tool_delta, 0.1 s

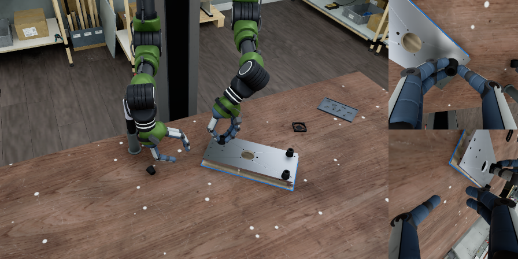R -36 806 765, 68 73 3, 69 -65 31, 44, tips 0 -31 145, 12 29 147, -12 30 146. L 105 797 829, -7 99 -12, -95 -10 -29, 13, tips 0 14 145, 12 -15 146, -12 -16 146. Base. Camera 1683, 1 68 73, 100 -2 0

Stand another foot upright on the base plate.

R514468487523513474501t500500500i500501501m500500500 L491540529512492486488t500491497i500508497m500510496 B500500500
